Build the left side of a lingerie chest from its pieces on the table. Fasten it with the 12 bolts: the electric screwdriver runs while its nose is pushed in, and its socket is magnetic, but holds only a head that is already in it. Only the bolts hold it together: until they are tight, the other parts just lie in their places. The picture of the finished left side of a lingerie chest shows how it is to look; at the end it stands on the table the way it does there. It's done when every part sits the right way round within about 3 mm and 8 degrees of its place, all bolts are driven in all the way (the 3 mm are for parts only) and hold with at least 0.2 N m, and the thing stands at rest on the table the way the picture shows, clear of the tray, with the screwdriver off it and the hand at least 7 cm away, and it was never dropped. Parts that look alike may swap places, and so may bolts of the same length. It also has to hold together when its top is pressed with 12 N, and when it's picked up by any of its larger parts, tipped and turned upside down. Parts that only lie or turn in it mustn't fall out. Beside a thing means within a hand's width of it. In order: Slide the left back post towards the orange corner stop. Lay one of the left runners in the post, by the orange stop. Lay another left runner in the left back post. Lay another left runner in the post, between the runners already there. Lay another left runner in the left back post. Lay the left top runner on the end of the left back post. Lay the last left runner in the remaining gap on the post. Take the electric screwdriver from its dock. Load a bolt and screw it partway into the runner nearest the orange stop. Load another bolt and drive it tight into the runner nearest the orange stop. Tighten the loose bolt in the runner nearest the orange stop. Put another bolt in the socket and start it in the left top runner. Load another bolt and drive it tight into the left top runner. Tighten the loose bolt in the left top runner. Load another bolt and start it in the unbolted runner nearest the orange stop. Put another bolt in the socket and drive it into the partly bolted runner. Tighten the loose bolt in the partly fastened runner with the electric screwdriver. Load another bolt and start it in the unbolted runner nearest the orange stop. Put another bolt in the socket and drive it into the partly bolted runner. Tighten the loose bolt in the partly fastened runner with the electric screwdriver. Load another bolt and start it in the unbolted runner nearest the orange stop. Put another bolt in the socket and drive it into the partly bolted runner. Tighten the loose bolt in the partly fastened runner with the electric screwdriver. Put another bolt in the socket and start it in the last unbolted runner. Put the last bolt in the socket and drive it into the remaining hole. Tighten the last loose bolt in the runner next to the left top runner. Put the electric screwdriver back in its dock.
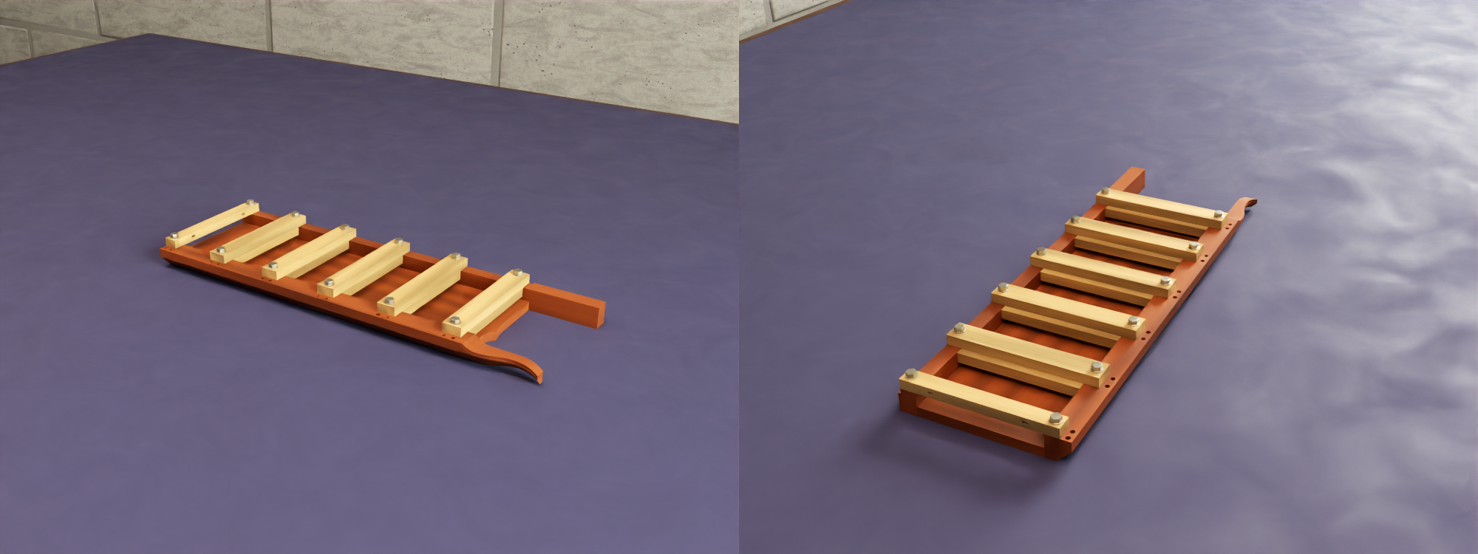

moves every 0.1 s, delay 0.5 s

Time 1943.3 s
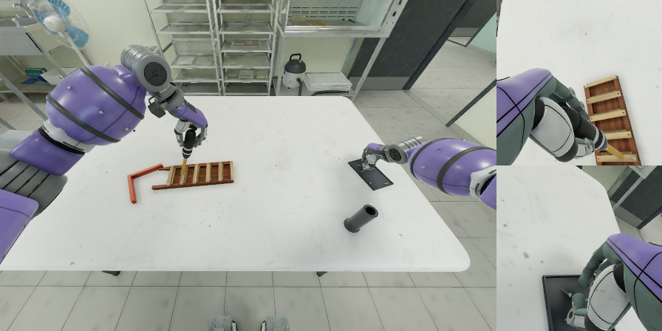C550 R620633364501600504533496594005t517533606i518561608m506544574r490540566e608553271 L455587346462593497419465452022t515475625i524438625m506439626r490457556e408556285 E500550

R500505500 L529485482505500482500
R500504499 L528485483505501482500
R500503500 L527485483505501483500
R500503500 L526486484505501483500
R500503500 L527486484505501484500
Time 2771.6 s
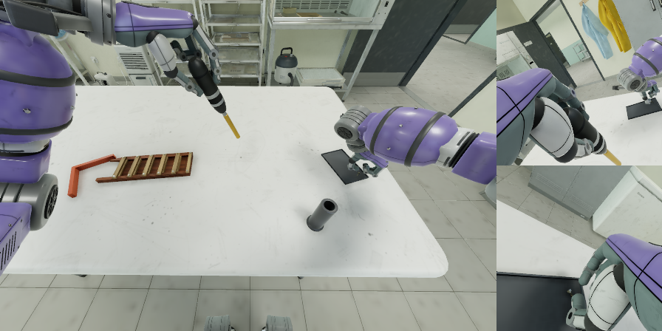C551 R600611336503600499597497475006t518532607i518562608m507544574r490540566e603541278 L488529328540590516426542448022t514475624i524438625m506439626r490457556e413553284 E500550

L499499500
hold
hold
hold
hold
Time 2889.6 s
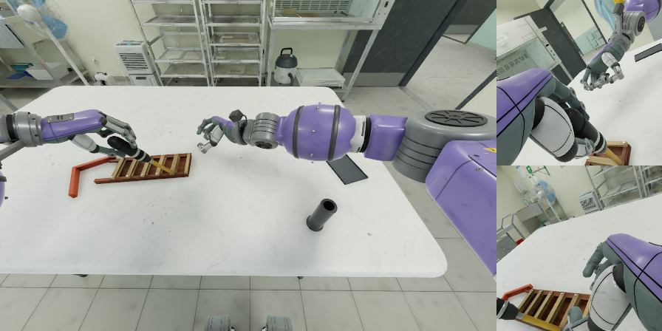C551 R462586344415549479476500597029t516516607i516577607m507543574r490540566e573547297 L422576327536591523431542442021t515475625i524438625m506439626r490457556e390577239 E500550

hold
hold
hold
hold
hold
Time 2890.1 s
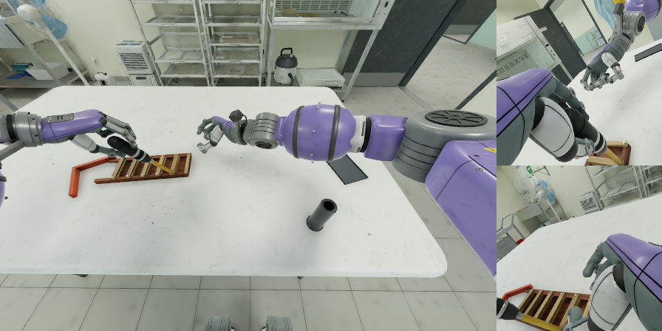C551 R462586344415549479476500597029t516516607i516577607m507543574r490540566e573547297 L422576327536591523431542442021t515475625i524438625m506439626r490457556e390577239 E500550

hold
L506498504497500504500
L514495511492500509500
L520494517488500514500
L522495519487499515500
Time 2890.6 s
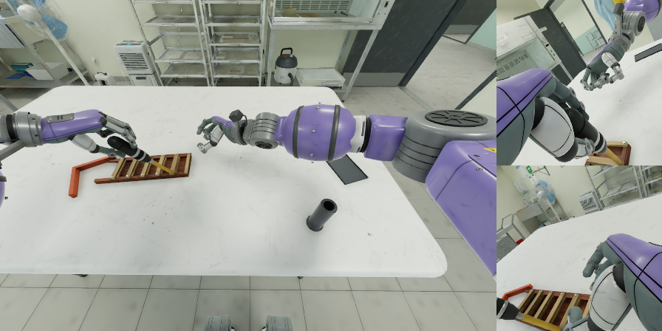C551 R462586344415549479476500597029t516516607i516577607m507543574r490540566e573547297 L422576327536591523431542442021t515475625i524438625m506439626r490457556e390577239 E500550

L522497518487499515500
L522499518488499514500
L517499514492500510500
L509500507496500505500
hold
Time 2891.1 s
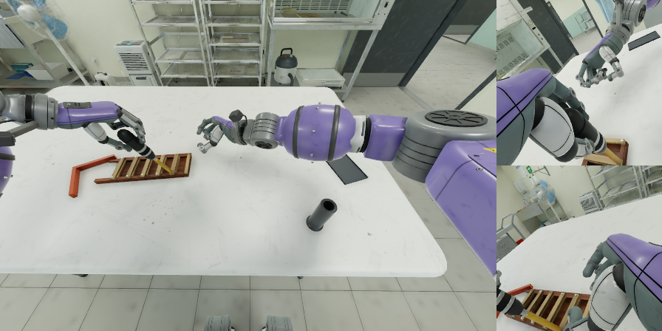C551 R462586345415549479476500597029t516516607i516577607m507543574r490540566e573547297 L428575332522597512426525438021t515475625i524438625m506439626r490457556e389570247 E500550

hold
hold
hold
hold
hold
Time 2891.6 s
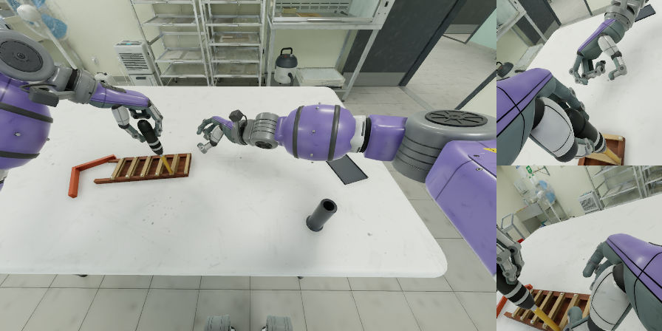C551 R462586344415549479476500597029t516516607i516577607m507543574r490540566e573547297 L435574337505600497424502435021t515475625i524438625m506439626r490457556e393563264 E500550

hold
hold
hold
hold
hold
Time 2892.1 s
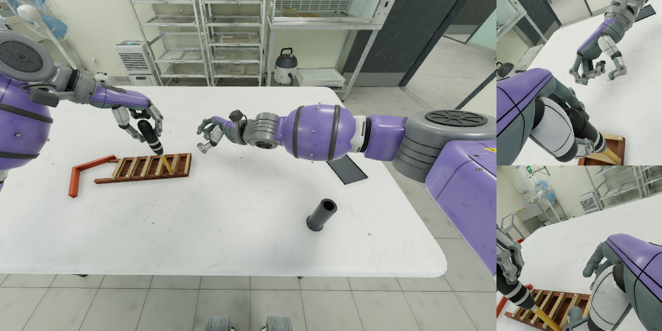C551 R462586344415549479476500597029t516516607i516577607m507543574r490540566e573547297 L435574337506600497424503435021t515475625i524438625m506439626r490457556e393563264 E500550

hold
hold
Lm500512494
hold
hold
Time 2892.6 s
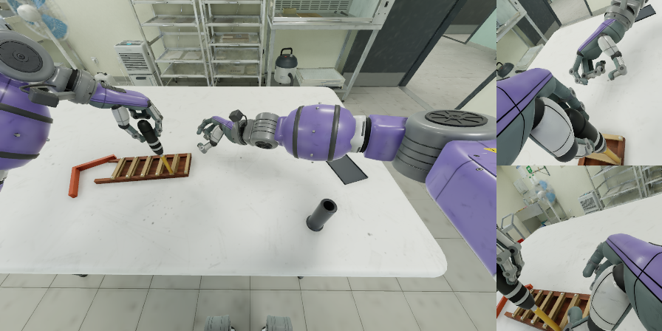C551 R462586344415549479476500597029t516516607i516577607m507543574r490540566e573547297 L435574337506600497424503435021t515475625i524438625m506439626r490457556e393563264 E500550

hold
hold
hold
hold
hold
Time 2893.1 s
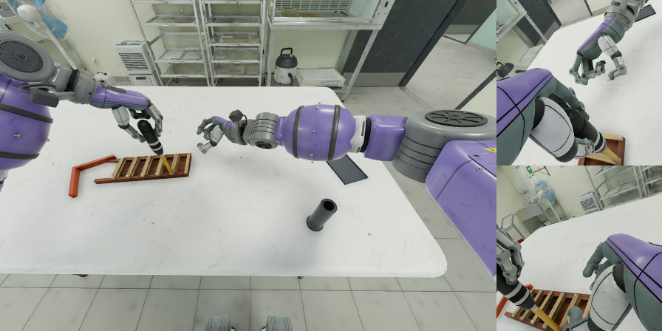C551 R462586344415549479476500597029t516516607i516577607m507543574r490540566e573547297 L435574337506600497424503435021t515475625i524438625m506439625r490457556e393563264 E500550

hold
hold
hold
hold
hold
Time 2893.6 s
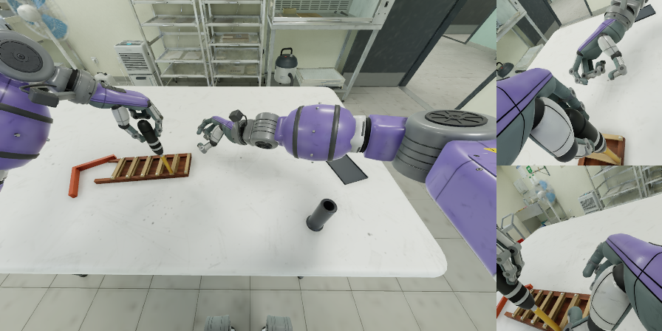C551 R462586344415549479476500597029t516516607i516577607m507543574r490540566e573547297 L435574337506600497424503435021t515475625i524438625m506439625r490457556e393563264 E500550

hold
hold
hold
hold
Lt502477493
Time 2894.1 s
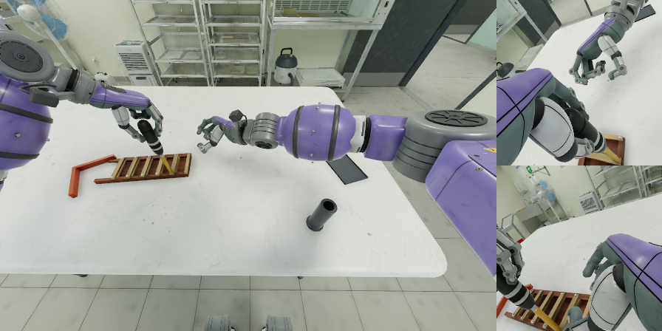C551 R462586344415549479476500597029t516516607i516577607m507543574r490540566e573547297 L435574337506600497424503435021t515475625i524438625m506439625r490457556e393563264 E500550

hold
hold
hold
hold
hold
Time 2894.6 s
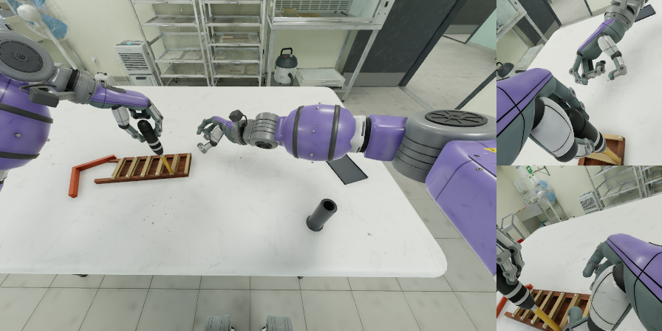C551 R462586344415549479476500597029t516516607i516577607m507543574r490540566e573547297 L435574337506600497424503435021t515475625i524438625m506439625r490457556e393563264 E500550

R494500498
R484501495
R473501492499500500500
R465501491e475516502
R462500490
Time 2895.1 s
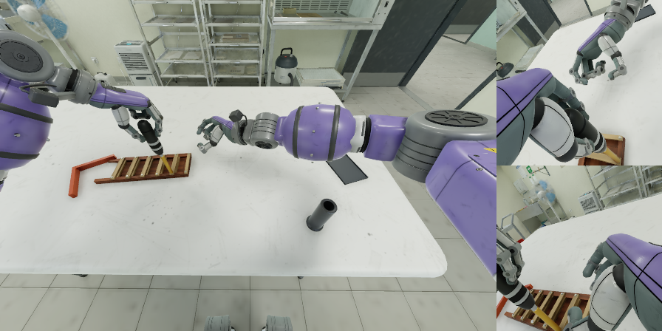C551 R462586344415549479476500597029t516516607i516577607m507543574r490540566e573547297 L435574337506600497424503435021t515475625i524438625m506439625r490457556e393563264 E500550

R463501490500501501500
R466500491e472514500
R470500493
R475499494t500503500
R482500495t500506499i500494499m500500499r500500499
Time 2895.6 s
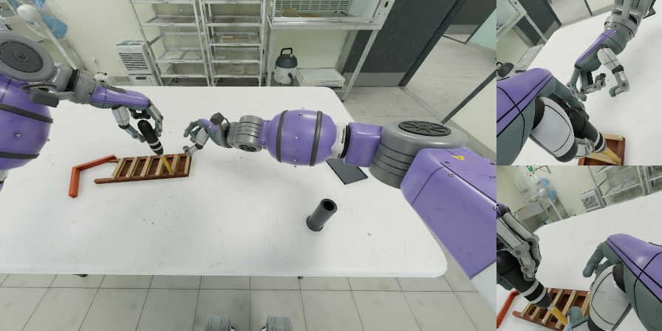C551 R450587341415549479476501597029t516516607i516577607m507543574r490540566e566552297 L435574337506600497424503435021t515475625i524438625m506439625r490457556e393563264 E500550

R488499496t501513497i502487496m500500497r500500497
Rt502519494i503481492
Rt502517495i503485494m500500497r500500497
R500500500t500493502i499506503m500500503r500500503 Li498508498
Rt499499500i500496500m500500502r500500502
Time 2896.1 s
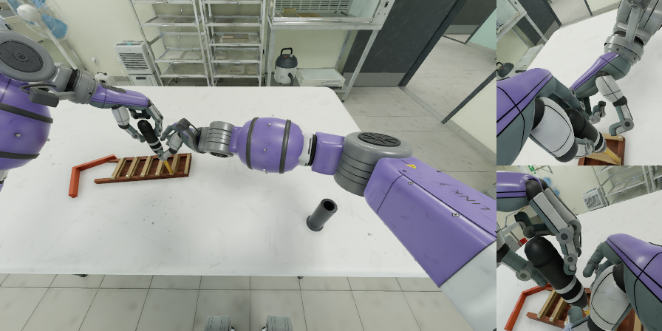C551 R434586337415548479477501597026t516519607i516576607m507543574r490540566e551558297 L435574337506600497424503435021t515475625i524438625m506439625r490457556e393563264 E500550

Rt500507498i502488497m500500499r500501499
Rt502518493i504480491r500500497
Rt502516494m500500497r500500497
Rt502519492i503480490m500500497r500500497
Rt501519492m500500497 Lm499511495
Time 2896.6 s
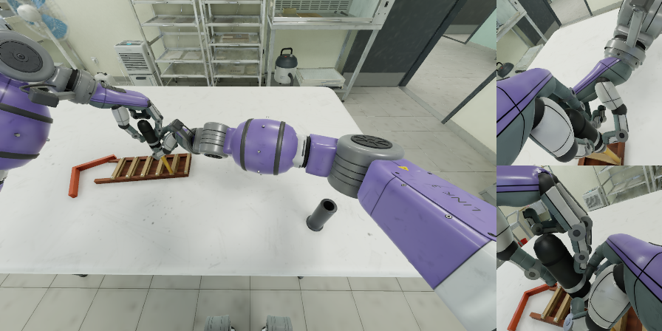C551 R432586337415548479477501597017t517524606i517569607m507543573r490540565e550559297 L435574337506600497424503435022t515475625i523438625m506439625r490457556e393563264 E500550

Ri502479490m500500497r500501497
Rt502519491m500500497r500501497
Ri504479489m500500497 Lm500512495
Rm500500497r500501498
Rm500501498r500501498
